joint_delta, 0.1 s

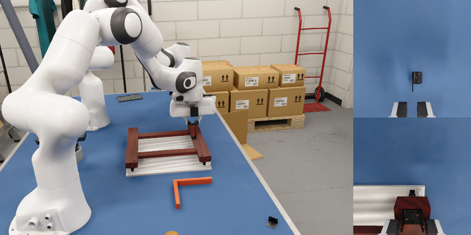R joints 55 41 -9 100 9 41 -49, 520 120 73, 0 0 -100, 100 0 0, 31. L joints -72 35 46 129 -47 34 6, 539 562 64, 0 0 -100, 6 100 0, 12. Camera 319 -1138 618, 9 92 -38, 99 -11 -3

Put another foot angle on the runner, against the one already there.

L503502497499497499502500
